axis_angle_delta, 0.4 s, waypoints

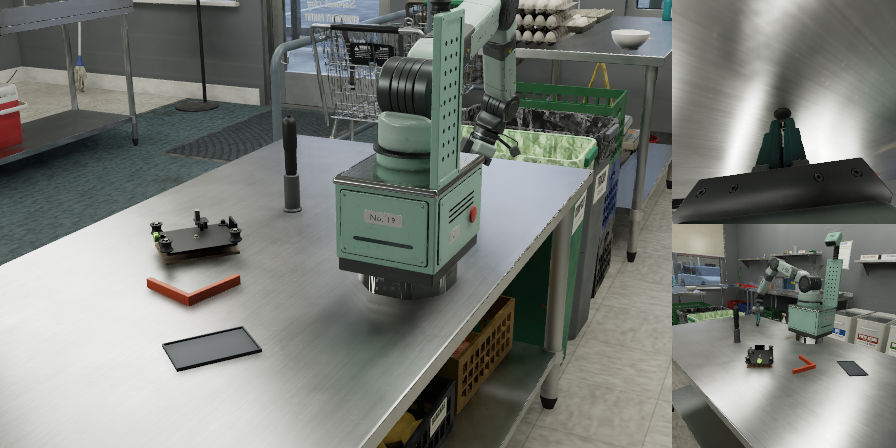R 74 -505 41, 31 31 -90, -64 77 4, 8. Camera -629 1469 713, 44 -83 -35, -88 -47 -2

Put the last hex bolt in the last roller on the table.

position: 0.0 0.1 -0.2; gripper: 0.5
